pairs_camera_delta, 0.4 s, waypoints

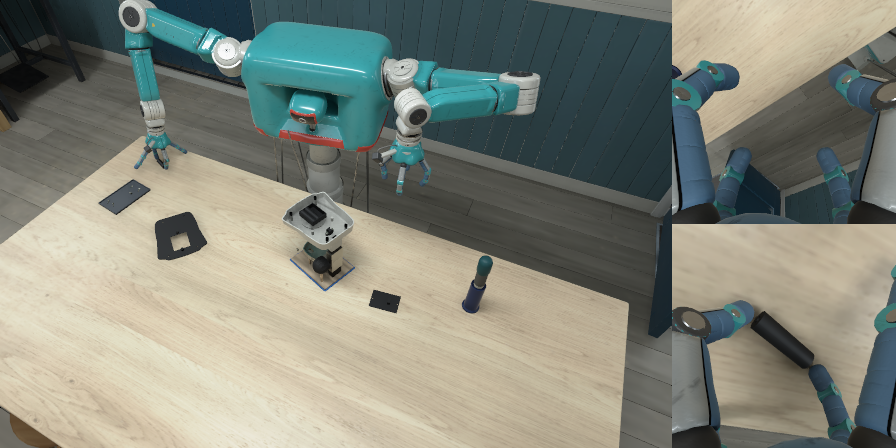R -654 -234 1666, -12 75 65, -65 -56 52, 62, tips 0 -37 124, 92 0 112, 0 38 124, -96 0 108. L 176 -118 1163, 2 67 74, -96 -20 21, 83, tips 0 48 123, 49 0 123, 0 -48 123, -49 0 123. Base. Camera 1079, -1 -67 -74

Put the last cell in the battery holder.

R: position x=+0 y=+0 z=+0 grip=-28 thumb thumb_x=+0 thumb_y=+13 thumb_z=-2 index index_x=+1 index_y=+0 index_z=-1 middle middle_x=+0 middle_y=-16 middle_z=-3 ring ring_x=+4 ring_y=+0 ring_z=+3 | L: position x=+0 y=+0 z=+0 grip=+1 thumb thumb_x=+0 thumb_y=+1 thumb_z=+0 index index_x=+0 index_y=+0 index_z=+0 middle middle_x=+0 middle_y=-1 middle_z=+0 ring ring_x=+0 ring_y=+0 ring_z=+0 | base forward=+0 left=+0 turn_left=+0.0
